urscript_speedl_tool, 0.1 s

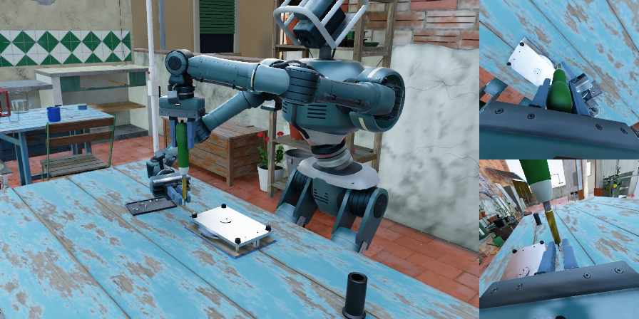R -152 451 1088, 50 13 -86, -86 0 -50, 15. L -147 290 1081, 0 100 -1, -94 0 34, 34. Base. Camera 567, 0 30 96, 100 -1 0

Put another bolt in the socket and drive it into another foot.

speedl(in_tool([-0.001, -0.001, -0.088, 0.01, -0.05, 0.08]), a=5) # right
rq_move(221) # right
speedl(in_tool([0.000, 0.000, 0.000, 0.00, 0.00, 0.00]), a=5) # left
rq_move(255) # left
set_base([0.000, 0.000, 0.00])
